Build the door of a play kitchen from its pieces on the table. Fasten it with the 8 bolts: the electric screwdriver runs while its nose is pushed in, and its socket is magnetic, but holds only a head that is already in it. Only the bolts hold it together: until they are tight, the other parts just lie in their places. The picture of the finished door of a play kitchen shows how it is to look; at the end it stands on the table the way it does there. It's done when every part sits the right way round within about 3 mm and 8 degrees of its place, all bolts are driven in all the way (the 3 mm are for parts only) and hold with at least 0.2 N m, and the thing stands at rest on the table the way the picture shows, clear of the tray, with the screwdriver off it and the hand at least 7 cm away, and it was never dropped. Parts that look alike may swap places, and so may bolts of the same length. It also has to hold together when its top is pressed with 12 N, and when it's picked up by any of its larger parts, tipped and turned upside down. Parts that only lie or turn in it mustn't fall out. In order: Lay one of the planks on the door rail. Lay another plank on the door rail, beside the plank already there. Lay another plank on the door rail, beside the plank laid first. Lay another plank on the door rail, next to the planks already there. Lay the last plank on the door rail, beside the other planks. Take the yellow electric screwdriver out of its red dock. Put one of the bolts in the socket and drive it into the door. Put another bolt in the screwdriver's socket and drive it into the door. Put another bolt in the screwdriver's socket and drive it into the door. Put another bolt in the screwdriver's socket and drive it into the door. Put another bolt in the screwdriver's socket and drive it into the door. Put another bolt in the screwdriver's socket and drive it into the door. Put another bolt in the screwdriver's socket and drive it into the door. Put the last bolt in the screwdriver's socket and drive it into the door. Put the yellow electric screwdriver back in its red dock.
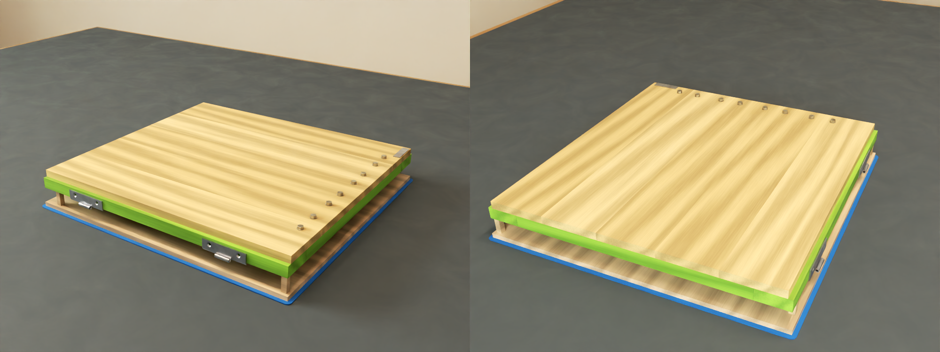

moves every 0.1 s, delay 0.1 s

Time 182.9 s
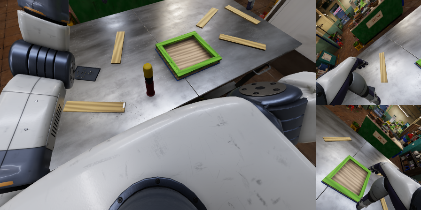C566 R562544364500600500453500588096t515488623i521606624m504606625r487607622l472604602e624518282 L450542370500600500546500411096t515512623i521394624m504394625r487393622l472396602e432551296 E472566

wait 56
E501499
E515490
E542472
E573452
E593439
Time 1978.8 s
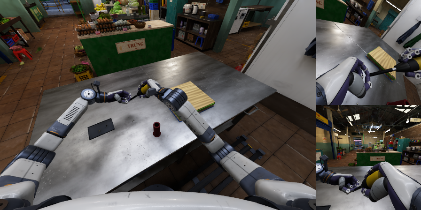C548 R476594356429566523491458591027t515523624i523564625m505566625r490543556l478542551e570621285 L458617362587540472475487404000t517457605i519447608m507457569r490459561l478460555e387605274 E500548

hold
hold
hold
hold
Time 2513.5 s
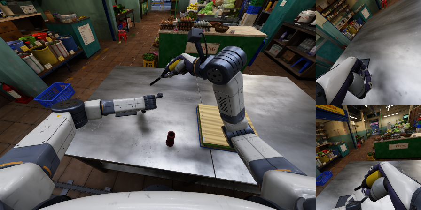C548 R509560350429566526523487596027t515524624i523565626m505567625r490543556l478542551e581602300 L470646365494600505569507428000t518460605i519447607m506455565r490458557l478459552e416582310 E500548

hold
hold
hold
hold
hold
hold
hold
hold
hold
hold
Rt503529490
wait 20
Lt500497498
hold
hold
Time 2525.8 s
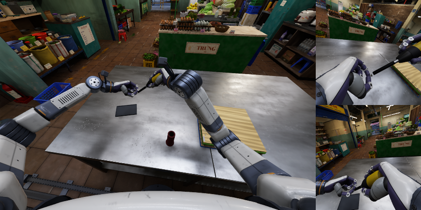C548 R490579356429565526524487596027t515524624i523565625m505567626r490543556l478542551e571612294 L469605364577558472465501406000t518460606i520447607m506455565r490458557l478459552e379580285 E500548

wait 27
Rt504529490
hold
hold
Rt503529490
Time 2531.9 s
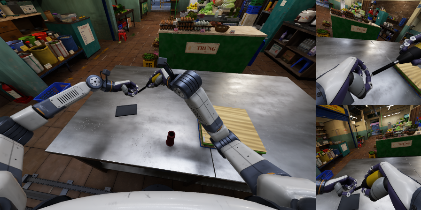C548 R490580356429565526524487596027t515524624i523565625m505567625r490543556l478542551e571612294 L469605364573563474470496405000t518460606i520447607m506455565r490458557l478459552e378576286 E500548

hold
L501499500
Rm501486495
L502499499
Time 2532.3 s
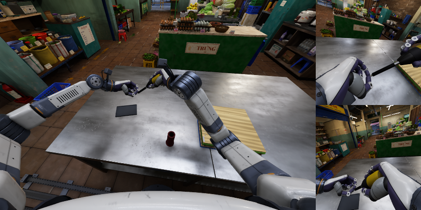C548 R490580356429565526524487596027t515524624i523565625m505567625r490543556l478542551e571613294 L469605364573564475471495404000t518460606i520447607m506455565r490458557l478459552e378575286 E500548

L501499499
hold
L500499500
hold
Rt503529490
L501499499
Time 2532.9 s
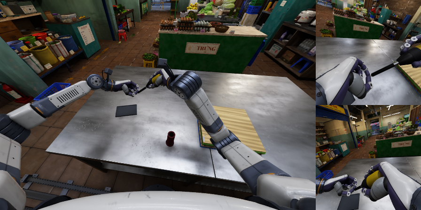C548 R490580356429565526524487596027t515524624i523565625m506567626r490543556l478542551e571612294 L470605364573564475471495404000t518460606i520447607m506455565r490458557l478459552e378575286 E500548

hold
hold
Li500502499
hold
L500500500
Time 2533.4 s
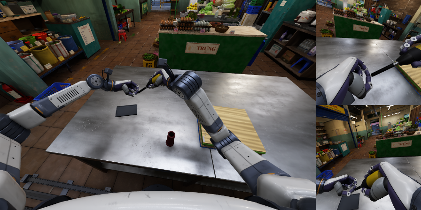C548 R490580356429565526524487596027t515524624i523565625m506567626r490543556l478542551e571612294 L470605364573564475471495404000t518460606i519447607m506455565r490458557l478459552e378575286 E500548

hold
Lt500497498
hold
Rt504529490
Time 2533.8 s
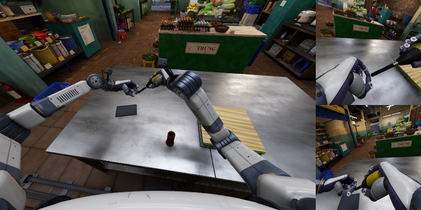C548 R490580356429565526524487596027t515524624i523565625m506567626r490543556l478542551e571612294 L470605364573564475471495404000t518460606i519447607m506455565r490458557l478459552e378575286 E500548

Rm499486494 Li500503499
hold
hold
hold
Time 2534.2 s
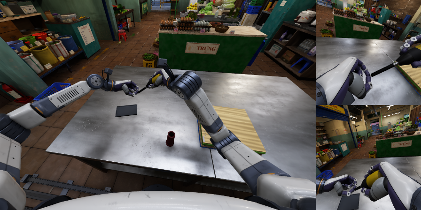C548 R490580356429565526524487596027t515524624i523565625m505567625r490543556l478542551e571613294 L470605364573564475471495404000t518460606i519447607m506455565r490458557l478459552e378575286 E500548

Rt503529490
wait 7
Rt502529490
hold
Ri499488496
hold
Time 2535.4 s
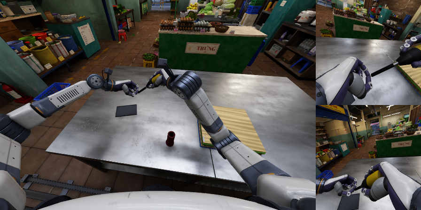C548 R490580356429565526524487596027t515524624i523565625m505567625r490543556l478542551e571613294 L470605364573564475471495404000t518460606i519447608m506455565r490458557l478459552e378575286 E500548

hold
hold
hold
hold
hold
hold
hold
hold
hold
hold
Rt503529490
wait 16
Ri498488496 Lt500497498
hold
hold
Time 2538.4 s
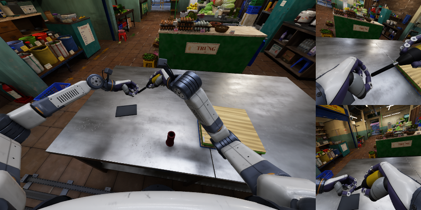C548 R490580356429565526524487596027t515524624i524565625m505567625r490543556l478542551e571613294 L470605364573564475471495404000t518460606i519447608m506455565r490458557l478459552e378575286 E500548

hold
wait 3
Li501503498
hold
hold
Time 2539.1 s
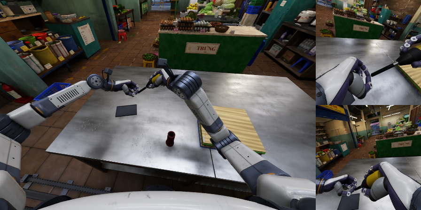C548 R490580356429565526524487596027t515524624i524565625m505567625r490543556l478542551e571613294 L470605364573564475471495404000t518460606i519447607m506455565r490458557l478459552e378575286 E500548

hold
hold
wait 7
L501499499
hold
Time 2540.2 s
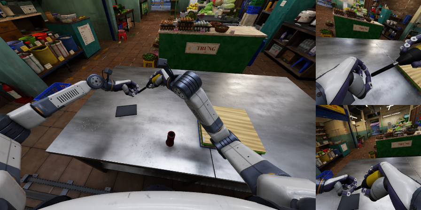C548 R490580356429565526524487596027t515524624i524565625m505567625r490543556l478542551e571613294 L470605364573564475471495404000t518460605i520447607m506455565r490458557l478459552e378575286 E500548

hold
L500499499
hold
hold
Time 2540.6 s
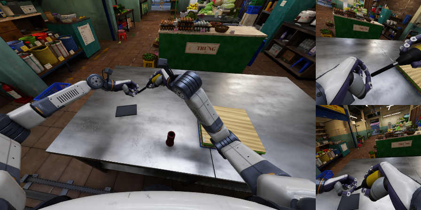C548 R490580356429565526523487596027t515524624i524565625m505567625r490543556l478542551e571612294 L470605364573564475471495404000t517460605i520447607m506455565r490458557l478459552e378575286 E500548

hold
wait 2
Rm501487495
hold
hold
